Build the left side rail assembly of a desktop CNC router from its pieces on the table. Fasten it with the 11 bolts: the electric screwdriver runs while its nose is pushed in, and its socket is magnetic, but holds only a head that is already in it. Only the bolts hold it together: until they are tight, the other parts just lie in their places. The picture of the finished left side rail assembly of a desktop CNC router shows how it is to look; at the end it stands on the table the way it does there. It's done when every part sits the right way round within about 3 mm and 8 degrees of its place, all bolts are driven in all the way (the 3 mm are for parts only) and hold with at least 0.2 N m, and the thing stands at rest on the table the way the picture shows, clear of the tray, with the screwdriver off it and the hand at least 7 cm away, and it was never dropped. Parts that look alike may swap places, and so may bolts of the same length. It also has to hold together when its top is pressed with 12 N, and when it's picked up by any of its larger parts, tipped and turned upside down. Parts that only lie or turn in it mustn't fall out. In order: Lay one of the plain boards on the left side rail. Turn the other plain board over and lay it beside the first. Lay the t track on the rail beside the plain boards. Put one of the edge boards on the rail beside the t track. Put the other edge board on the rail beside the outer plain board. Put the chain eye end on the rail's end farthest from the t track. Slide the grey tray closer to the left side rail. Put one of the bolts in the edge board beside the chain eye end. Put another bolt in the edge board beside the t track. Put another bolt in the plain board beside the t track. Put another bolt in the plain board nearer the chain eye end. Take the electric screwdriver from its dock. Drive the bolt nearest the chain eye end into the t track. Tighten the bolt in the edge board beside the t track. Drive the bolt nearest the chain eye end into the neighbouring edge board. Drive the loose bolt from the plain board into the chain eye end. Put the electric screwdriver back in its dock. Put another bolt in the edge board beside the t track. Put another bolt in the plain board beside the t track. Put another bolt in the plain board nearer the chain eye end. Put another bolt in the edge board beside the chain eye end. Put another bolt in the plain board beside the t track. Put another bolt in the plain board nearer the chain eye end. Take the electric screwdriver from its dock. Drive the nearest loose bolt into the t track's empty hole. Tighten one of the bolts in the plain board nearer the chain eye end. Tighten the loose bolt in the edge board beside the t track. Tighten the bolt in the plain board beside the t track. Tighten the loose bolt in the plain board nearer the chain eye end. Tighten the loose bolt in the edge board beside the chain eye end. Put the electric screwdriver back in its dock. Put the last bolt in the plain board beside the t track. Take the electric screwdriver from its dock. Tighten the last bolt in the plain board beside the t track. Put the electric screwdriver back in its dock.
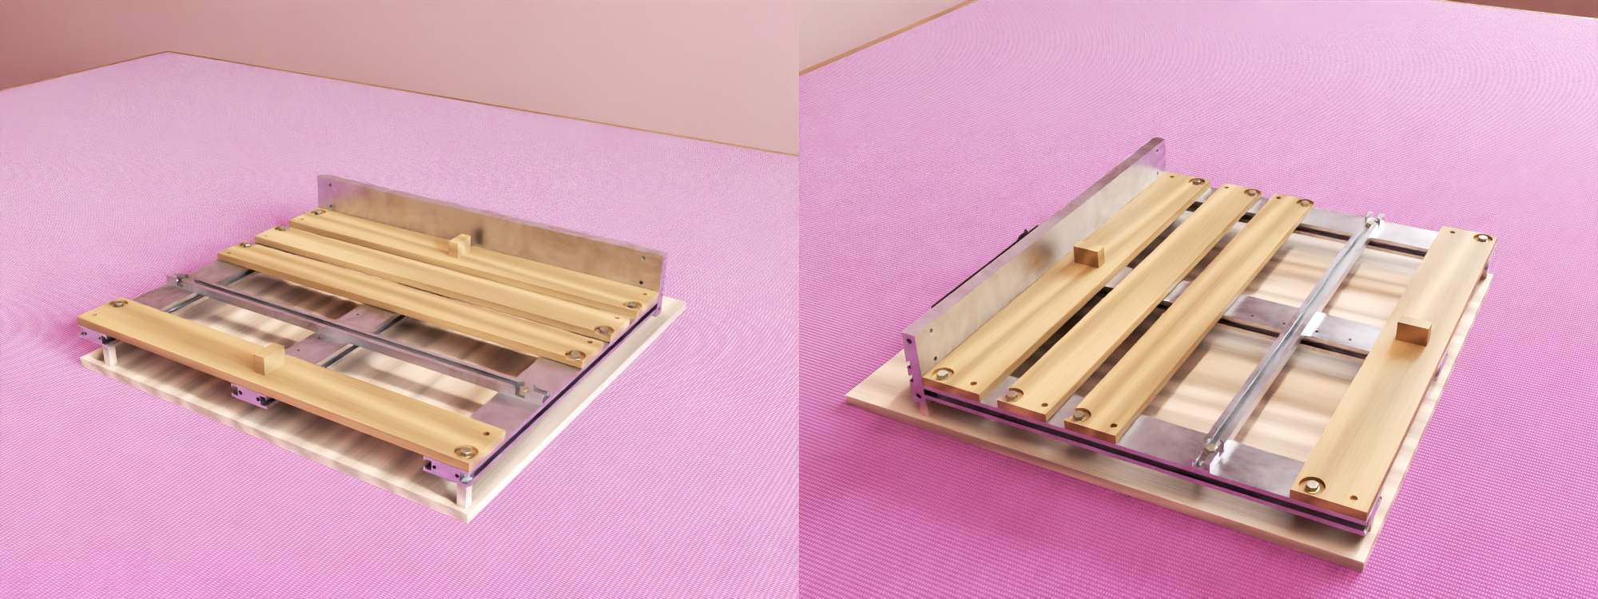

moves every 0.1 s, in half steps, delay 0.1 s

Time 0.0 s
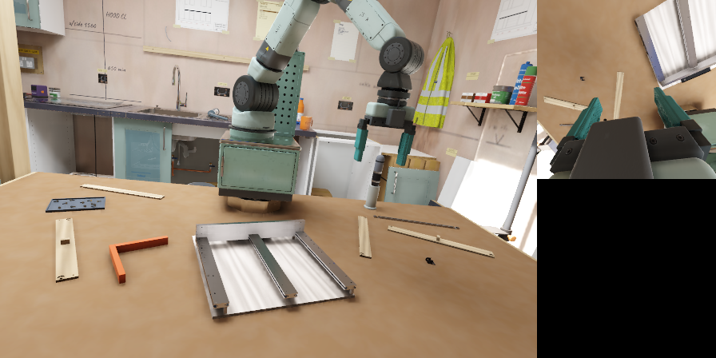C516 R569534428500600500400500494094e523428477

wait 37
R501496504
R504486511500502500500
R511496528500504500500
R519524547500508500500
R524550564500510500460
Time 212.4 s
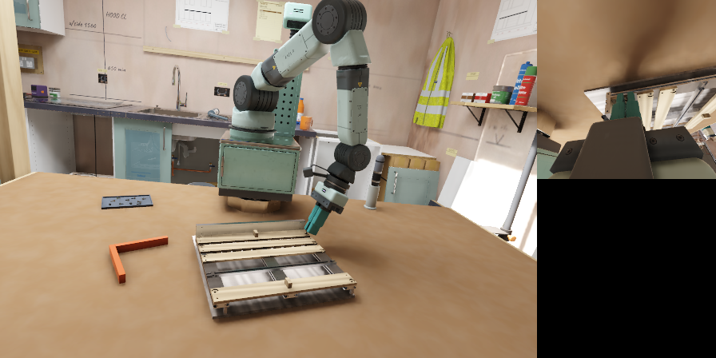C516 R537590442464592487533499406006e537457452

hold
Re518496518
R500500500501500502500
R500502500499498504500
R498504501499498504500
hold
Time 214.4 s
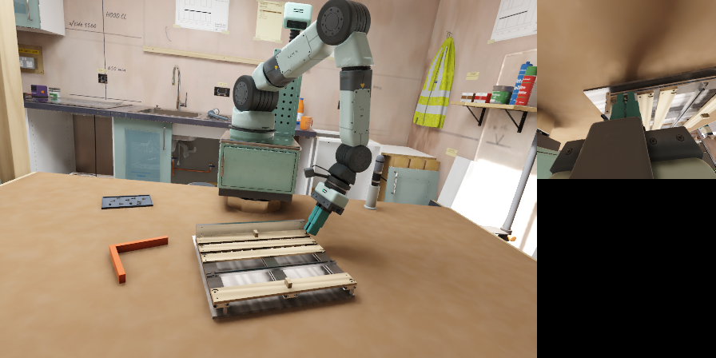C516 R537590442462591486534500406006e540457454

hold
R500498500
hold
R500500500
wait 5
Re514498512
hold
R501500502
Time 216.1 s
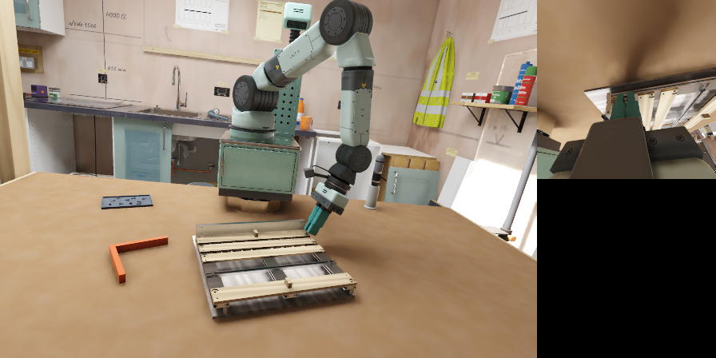C516 R537590442462591486534500406006e542457456

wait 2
R502500499501504502500
R502500499501506502500
R502500499501506502500
hold
R500500500
hold
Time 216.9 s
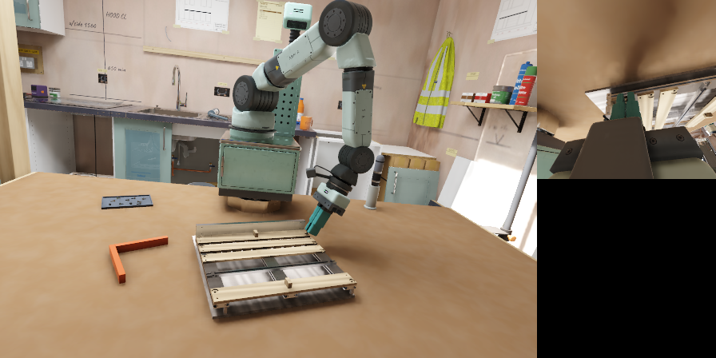C516 R538590442460591488531501405006e541457455

hold
hold
R500500500499500498500
R498500501501498496500
R498500501501496496500
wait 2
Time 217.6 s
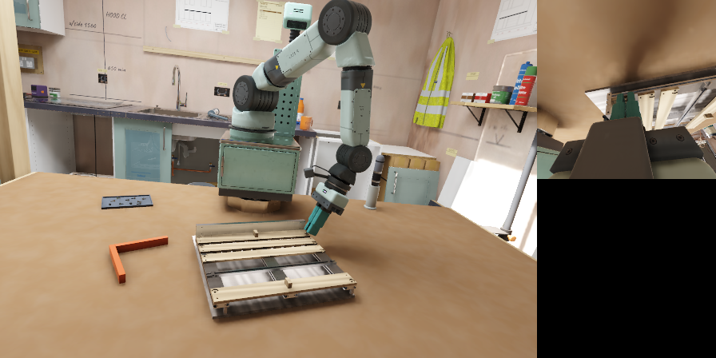C516 R537590442462592488532500405006e541457455

hold
hold
hold
hold
hold
R500498500
hold
R500500500
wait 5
R500498500
hold
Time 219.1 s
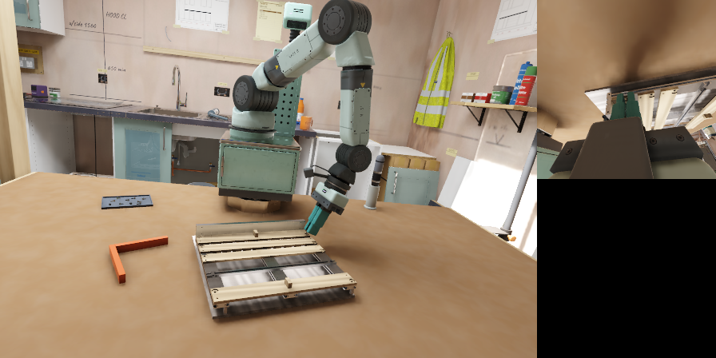C516 R537590442463592487532500405006e541457455

R500500500
hold
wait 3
Re510498512
hold
R499500498499498502500
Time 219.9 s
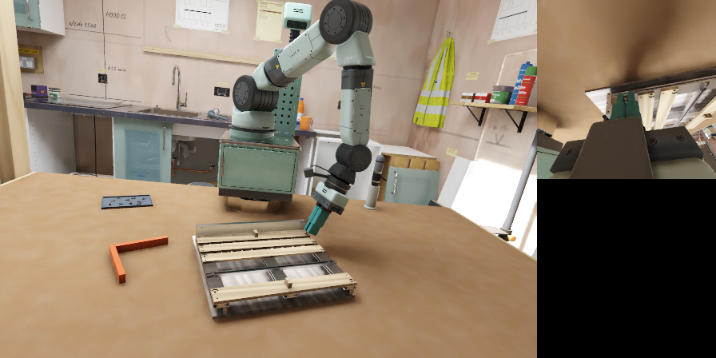C516 R537590442463592487532500405006e542456456

R499500496499496502500
hold
hold
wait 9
R500498500
hold
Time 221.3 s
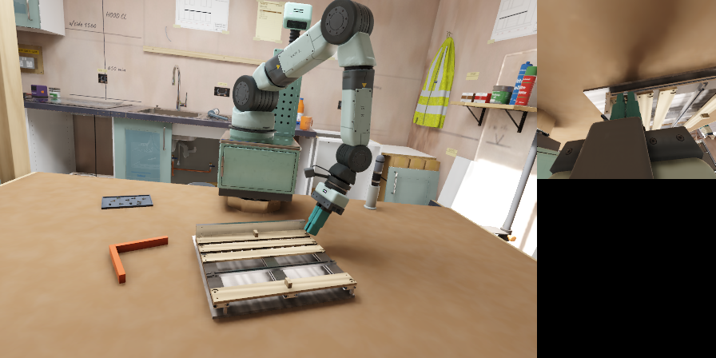C516 R537590442462591486534500406006e543456457

R500500500
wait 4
R500498500
hold
R500500500
hold
hold
hold
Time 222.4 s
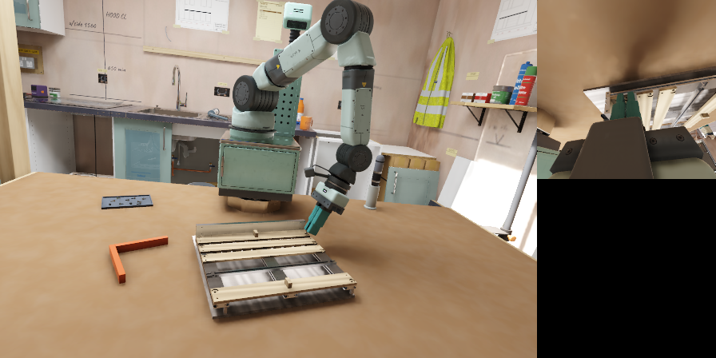C516 R537590442462591486534500406006e543456457

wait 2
Re510500512
hold
R500500500
R499502502
hold
R499502502
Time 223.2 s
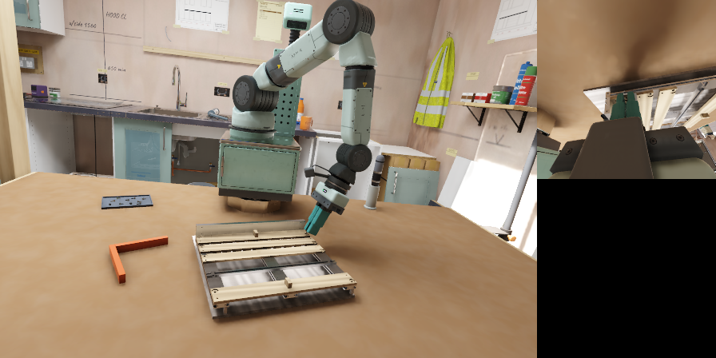C516 R537590442462591486534500406006e544456459

hold
R500500500
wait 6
R500498500
hold
R500500500
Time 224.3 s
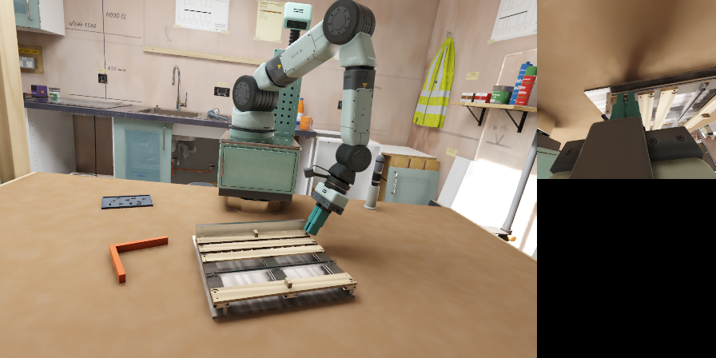C516 R537590442462591486534500406006e544456459

hold
hold
hold
R500498500
hold
R500500500
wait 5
Re506500506
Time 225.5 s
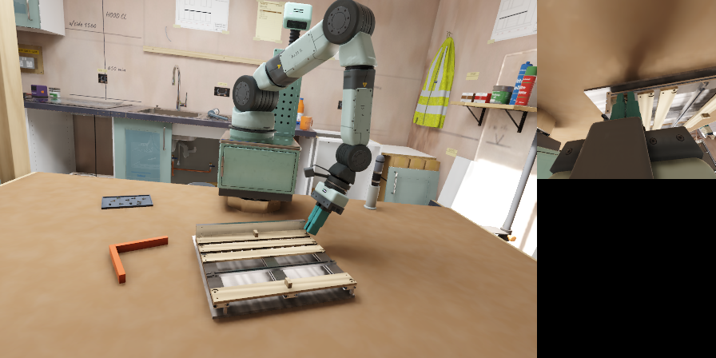C516 R537590442462591486534500406006e544456459

hold
hold
R502500501
hold
hold
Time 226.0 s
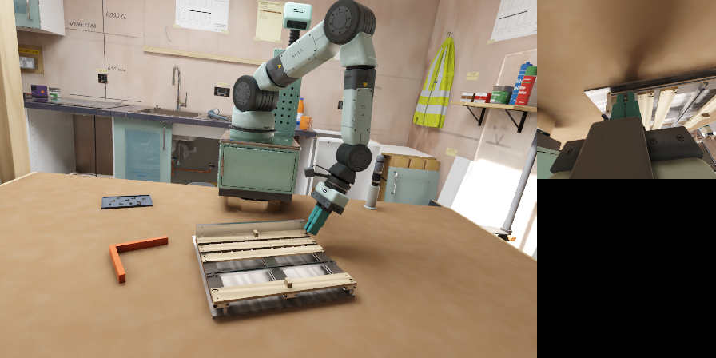C516 R537590442462591486534500406006e545456460

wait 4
R502500499500502500500
R501500498500508500500
R501500498500510500500
hold
hold
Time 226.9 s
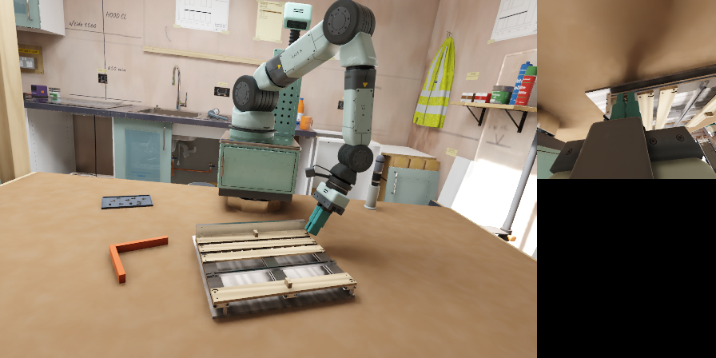C516 R538590442461591488529500404006e544456459

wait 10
R500498500
hold
R500500500
hold
hold
hold
hold
R500498500
hold
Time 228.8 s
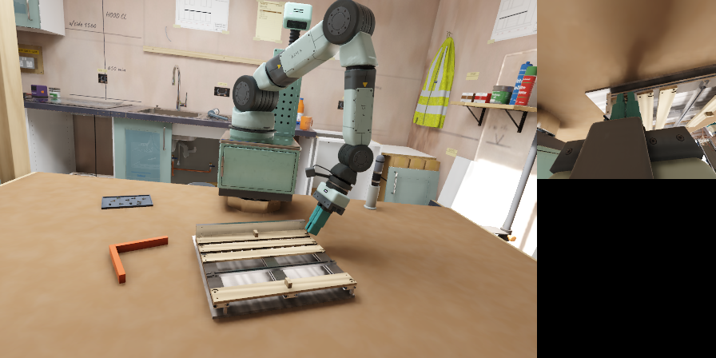C516 R538590442461591488529500404006e544456458

R500500500
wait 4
Re507500508
hold
hold
hold
